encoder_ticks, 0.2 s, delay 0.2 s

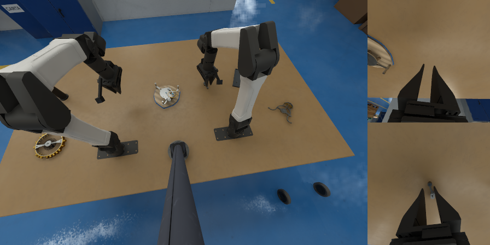R joints 14 20 100 59 90 -5, 362 -232 36, 0 -1 -100, -32 95 -1, 24. L joints 8 -3 108 63 88 -9, 325 264 112, 20 -6 -98, 30 95 0, 21. Camera -103 -9 621, 38 -6 -92, -15 -99 0
2202,2278,3188,2725,3077,1989,24,2139,2019,3280,2759,3048,1943,21

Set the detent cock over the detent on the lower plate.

2203,2278,3200,2706,3077,1989,24,2139,2019,3280,2759,3048,1943,21
